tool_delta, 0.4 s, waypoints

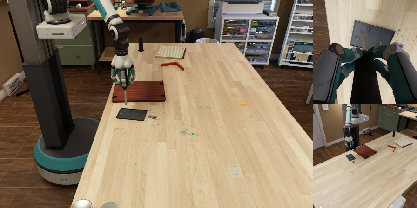R -160 565 1149, 2 100 2, 66 0 -75, 26, tips 0 -19 146, 18 -6 145, 12 17 146, -14 19 146, -20 -6 146. Base. Camera 1505, 0 52 86, 100 0 0

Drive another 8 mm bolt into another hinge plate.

R484505522499499504485t500527482i467511474m475470471r524471473l536512472 B500500500
